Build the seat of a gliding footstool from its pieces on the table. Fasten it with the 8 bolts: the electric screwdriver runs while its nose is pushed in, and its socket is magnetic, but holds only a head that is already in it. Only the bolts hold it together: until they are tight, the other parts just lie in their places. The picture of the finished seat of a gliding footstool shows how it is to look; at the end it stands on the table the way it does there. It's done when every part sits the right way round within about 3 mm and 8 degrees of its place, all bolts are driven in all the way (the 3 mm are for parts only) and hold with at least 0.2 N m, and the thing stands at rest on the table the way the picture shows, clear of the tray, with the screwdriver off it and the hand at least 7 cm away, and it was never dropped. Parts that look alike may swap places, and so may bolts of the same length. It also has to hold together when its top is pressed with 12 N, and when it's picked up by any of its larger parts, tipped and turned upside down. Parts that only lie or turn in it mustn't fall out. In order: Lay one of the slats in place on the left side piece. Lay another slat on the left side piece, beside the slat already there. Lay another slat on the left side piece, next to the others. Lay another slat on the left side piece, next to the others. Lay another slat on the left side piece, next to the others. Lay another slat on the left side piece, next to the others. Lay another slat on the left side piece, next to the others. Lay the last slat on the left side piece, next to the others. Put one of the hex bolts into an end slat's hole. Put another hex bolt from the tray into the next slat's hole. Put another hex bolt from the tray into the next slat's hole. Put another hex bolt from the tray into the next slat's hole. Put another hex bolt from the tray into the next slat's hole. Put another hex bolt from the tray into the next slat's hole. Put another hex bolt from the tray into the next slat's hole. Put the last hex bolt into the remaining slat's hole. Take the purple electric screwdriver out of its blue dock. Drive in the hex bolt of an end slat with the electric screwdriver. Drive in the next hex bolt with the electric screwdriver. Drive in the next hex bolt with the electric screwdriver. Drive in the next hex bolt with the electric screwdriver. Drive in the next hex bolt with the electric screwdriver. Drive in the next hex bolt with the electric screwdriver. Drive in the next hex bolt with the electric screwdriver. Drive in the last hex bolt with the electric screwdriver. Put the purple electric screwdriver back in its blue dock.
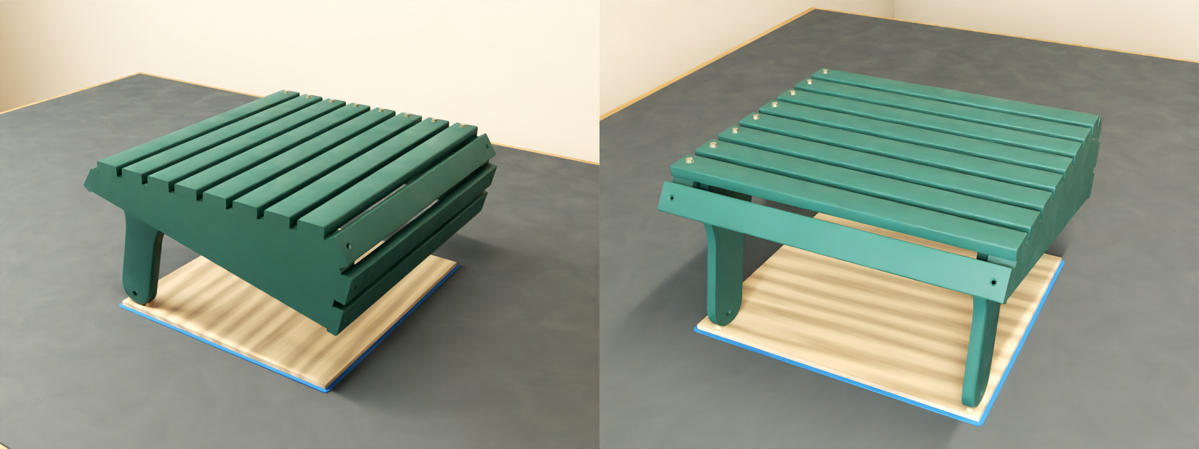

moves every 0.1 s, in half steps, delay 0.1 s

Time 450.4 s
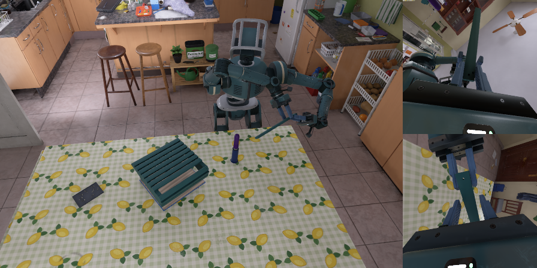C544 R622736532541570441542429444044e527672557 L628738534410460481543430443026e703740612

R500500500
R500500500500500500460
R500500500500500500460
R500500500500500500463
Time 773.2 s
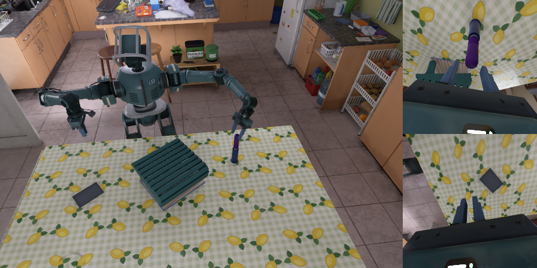C544 R349731499498600499515499401014e292704543 L549763521471593477559499420050e531712601

L498552501
L498552500
L500544498
L502532499
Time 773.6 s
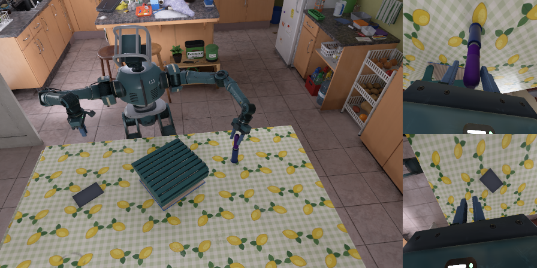C544 R349731499498600499515499401014e292704543 L549774521471593477559499420050e532716602

hold
L500504500
L500500500500500500460
L500500500500500500460
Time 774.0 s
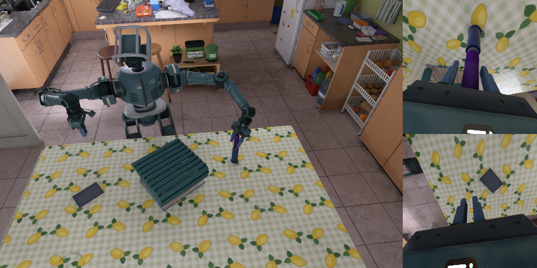C544 R349731499498600499515499401014e292704543 L549778521471593477559499420050e532718601

L500500500500500500460
L500500500500500500460
L500500502
hold
